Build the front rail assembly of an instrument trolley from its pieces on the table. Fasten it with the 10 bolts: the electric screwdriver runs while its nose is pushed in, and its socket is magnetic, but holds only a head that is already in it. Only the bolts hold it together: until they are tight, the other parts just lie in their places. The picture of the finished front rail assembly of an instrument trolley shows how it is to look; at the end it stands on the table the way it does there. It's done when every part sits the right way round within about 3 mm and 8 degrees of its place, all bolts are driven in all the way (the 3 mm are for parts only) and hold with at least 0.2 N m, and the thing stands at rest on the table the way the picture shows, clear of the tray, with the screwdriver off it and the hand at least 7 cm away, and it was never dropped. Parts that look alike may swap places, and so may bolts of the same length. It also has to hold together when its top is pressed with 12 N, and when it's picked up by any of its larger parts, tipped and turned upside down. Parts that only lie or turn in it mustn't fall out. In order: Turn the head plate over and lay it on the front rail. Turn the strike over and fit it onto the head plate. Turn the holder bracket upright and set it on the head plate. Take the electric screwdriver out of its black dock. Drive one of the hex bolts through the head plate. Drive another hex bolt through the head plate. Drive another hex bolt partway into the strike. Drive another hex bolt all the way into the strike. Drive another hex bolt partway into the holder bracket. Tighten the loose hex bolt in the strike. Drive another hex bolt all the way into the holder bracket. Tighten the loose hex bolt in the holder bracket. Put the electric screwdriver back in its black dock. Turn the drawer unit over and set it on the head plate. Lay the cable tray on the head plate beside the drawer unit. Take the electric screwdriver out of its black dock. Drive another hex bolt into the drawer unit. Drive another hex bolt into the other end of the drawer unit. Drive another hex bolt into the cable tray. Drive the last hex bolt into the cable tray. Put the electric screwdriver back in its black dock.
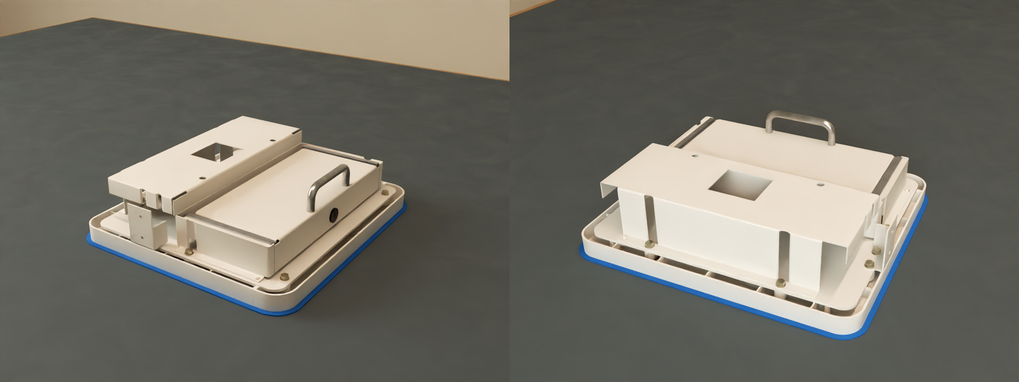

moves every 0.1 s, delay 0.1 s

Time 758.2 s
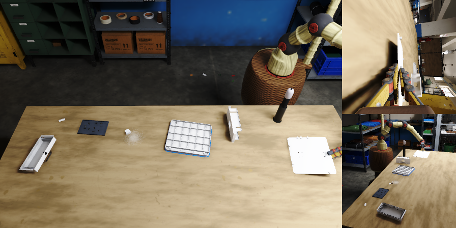C548 R695767432409534476464407501003e718673517

R473456504497500465500
R467459505497499465500
R463462506498499465500
R460464506498500466500
R459465506498500468500
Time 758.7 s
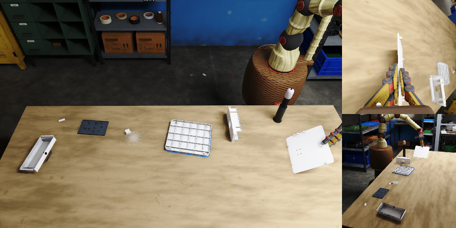C548 R681745434443577471419442506003e692635538

R461464506497500469500e461475533
R463461504497500469500
R476466494497498471500
R494476480497497475500
R513490471498496478500
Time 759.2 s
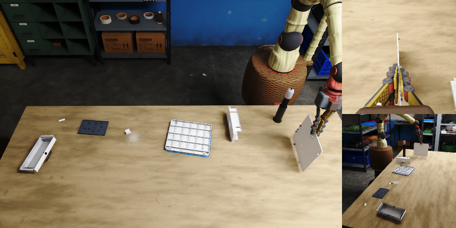C548 R663728435494594467400496506002e672621554

R523496467498495480500
R524500471498495482500
R521504477498496485500
R514509486499498490500
R507512495499499495500
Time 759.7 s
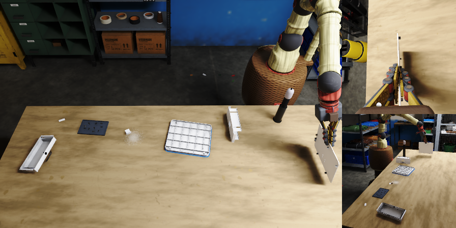C548 R672728420529590467405531498002e666627540

R502509500
hold
R500497502
hold
hold
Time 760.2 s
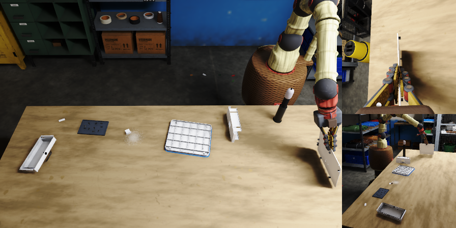C548 R674733418533588466406534497002e666630537

hold
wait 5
R500497501
R500499501
R500500501
R499501502
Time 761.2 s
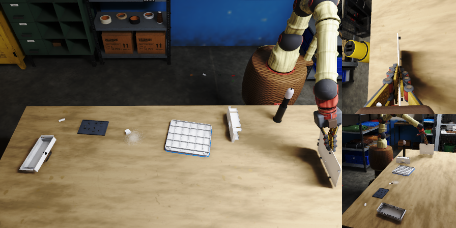C548 R674733418533588466406534497002e666630536

R499500502
R499501502
R499501501
R499497501
R500496502
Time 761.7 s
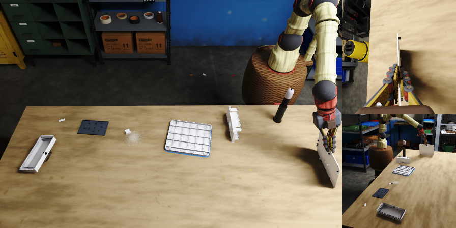C548 R674735418533588466406534497002e665630536

hold
hold
hold
hold
hold
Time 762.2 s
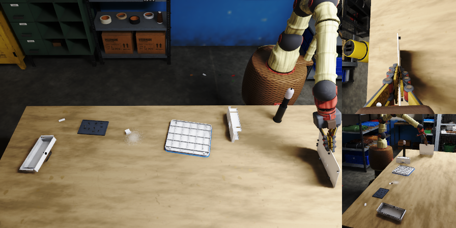C548 R674735418533588467406534497002e665630536

R499497501
R492500501499500494500
R484504501499500488500
R475510501500500483500
R471514501500500480500
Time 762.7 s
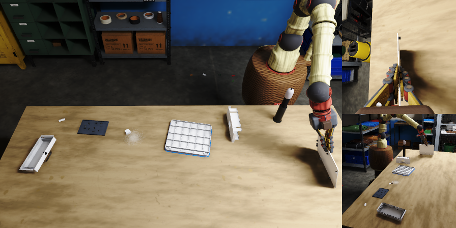C548 R672736418540585466409542497002e662632534

R470517502500501478500
R473519502500501478500
R475520501499500479500
R477521500499500479500
R480524501500500479500
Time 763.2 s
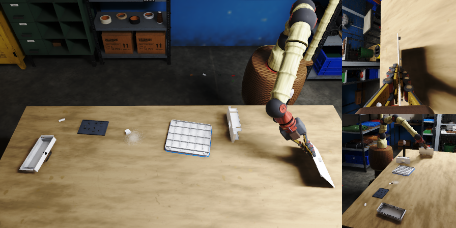C548 R657745418569564467432573498002e644648524

R482526501500500479500
R486527502500501479500
R489528502500501479500
R492524502499500482500
R495518501499500487500
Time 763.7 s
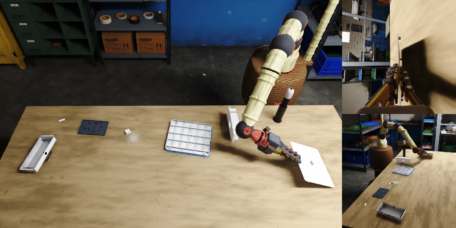C548 R646759417589533468464593499002e627673513

R498509501500501493500
R501502501
hold
hold
R503499500500500501514
